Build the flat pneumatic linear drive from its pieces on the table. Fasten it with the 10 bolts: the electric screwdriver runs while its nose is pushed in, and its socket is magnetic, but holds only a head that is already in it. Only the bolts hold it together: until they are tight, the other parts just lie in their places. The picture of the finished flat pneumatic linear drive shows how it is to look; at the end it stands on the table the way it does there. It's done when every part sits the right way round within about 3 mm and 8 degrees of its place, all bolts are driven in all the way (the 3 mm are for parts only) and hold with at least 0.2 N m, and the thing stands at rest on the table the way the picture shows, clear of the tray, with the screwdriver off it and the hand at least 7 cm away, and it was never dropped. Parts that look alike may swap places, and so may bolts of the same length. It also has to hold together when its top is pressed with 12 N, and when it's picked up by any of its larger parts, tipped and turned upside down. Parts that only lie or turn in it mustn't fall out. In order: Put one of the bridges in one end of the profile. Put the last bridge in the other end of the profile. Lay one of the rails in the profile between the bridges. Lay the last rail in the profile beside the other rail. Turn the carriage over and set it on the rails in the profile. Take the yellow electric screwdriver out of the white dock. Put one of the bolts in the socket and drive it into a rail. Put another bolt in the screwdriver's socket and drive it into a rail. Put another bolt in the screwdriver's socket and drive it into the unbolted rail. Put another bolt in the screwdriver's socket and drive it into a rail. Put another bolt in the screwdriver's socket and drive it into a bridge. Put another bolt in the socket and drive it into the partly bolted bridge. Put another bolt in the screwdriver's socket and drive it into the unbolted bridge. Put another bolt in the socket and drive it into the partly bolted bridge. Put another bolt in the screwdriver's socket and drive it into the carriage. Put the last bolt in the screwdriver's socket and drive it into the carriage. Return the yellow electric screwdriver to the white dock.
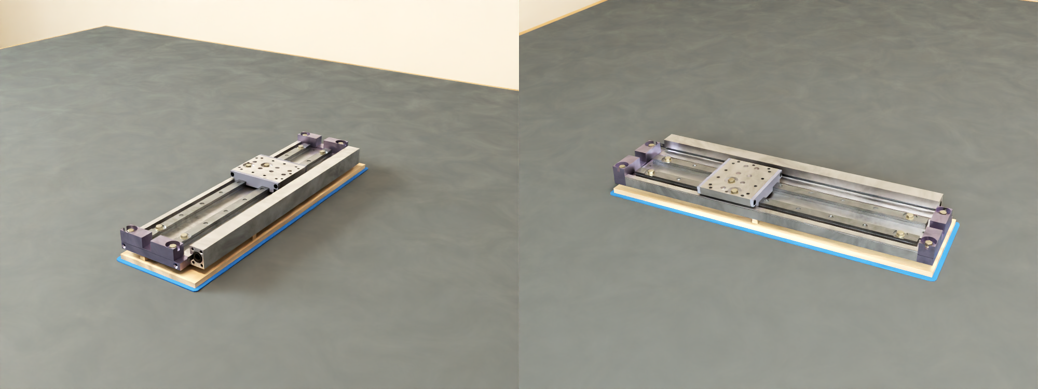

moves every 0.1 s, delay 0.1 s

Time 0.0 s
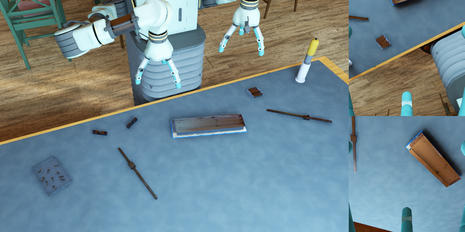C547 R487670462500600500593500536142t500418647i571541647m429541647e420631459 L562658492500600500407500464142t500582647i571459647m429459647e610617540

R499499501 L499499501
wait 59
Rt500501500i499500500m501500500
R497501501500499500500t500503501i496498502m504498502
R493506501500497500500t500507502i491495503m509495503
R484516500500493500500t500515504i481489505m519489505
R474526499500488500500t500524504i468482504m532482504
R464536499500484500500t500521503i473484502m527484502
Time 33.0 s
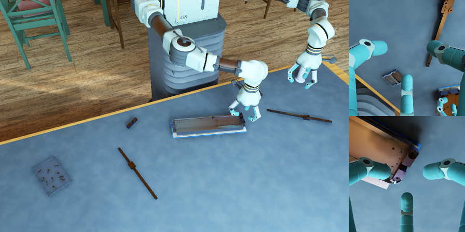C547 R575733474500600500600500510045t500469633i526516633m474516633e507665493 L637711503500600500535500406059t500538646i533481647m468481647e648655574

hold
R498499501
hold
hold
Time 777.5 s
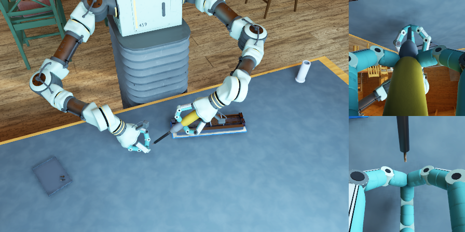C547 R473737433558581506465532412000t500493632i507503632m493504633e380684468 L507706437428569497533530410025t500521632i516491632m482490632e574659505

R481486494504507502500t500513490i484491485m517490484 L519486508495503496500
R473484490508513505500t500514489i482490483m519489482 L527484511491507493500
R464487486513523508500t500509492i487493488m514491487 L535484516486511489500
R460492483518531511500t500501498i496498497m504497496 L539486520482515485500
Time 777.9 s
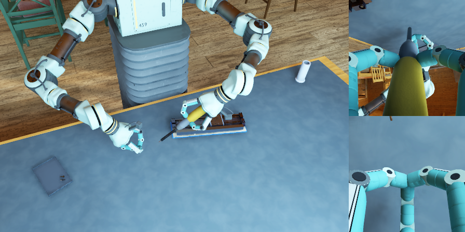C547 R465733430555583506455536418000t500495631i506503631m495504632e377681469 L514702439432573495529521407025t500521632i516491632m482490632e579656508

R457497483520538513500t500494501i503502501m496501500 L541487522479518483500
R457498483521541513500i504503501m496502501 L541488523479520481500
R456500483520544514500t500494501i505504501m496503500 L542490524481521480500
R455502482519545513500i504503501m496502501 L542490525482521479500
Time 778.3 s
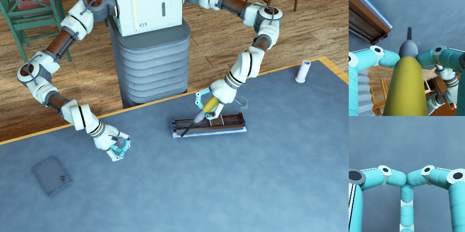C547 R449733423545589504419542460004t500489632i509505632m491505632e372676469 L529699446447584488509491401025t500521632i516491632m482490632e589647517

R456502482517545514500t500497500i503502500m497502500 L541491525484522479500
R456501483515546513500t500497500i503502500m496502500 L540491525485522479500t501485490
R457500483513546513500t500497500 L540491524487523478500t501485490
R456500483512547513500t500497500i503502500m497502500 L540491523488523478500
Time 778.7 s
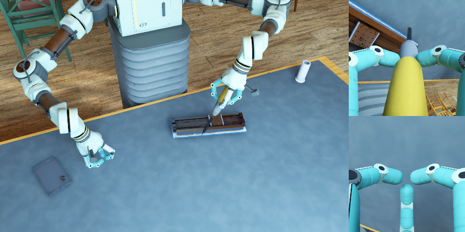C547 R433734416531595502407530520014t500485632i513507632m487508632e370672469 L545697455467593481477473407025t500521632i516491632m482490632e597639527

R457500483510547513500 L541490523490524477500
R456501483509548513500t500497500i503502500m497501500 L541490523492524477500t501485490
R456502483507548513500m498501500 L540491523493524476500t501485490
R456502483505548512500t500497500i503501500m498501500 L538493523495523477500t501485490
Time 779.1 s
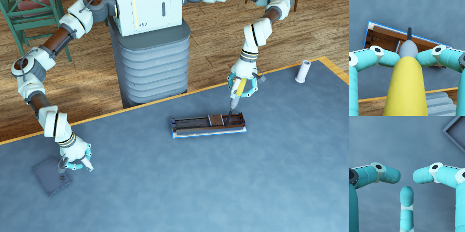C547 R416735409517599501433511573021t500482633i516509632m484509632e369670469 L561694462488596476442474423025t500521632i516491632m482490632e602631537

R459501484503545511500e507502496 L532499519496520480500t501485490
R464501485501540510500m499501500 L525504515498515484500t501485489
R474500489501530508500 L515508510499510490500t501485489
R482500493500520506500 L509508506499505495500t501485490
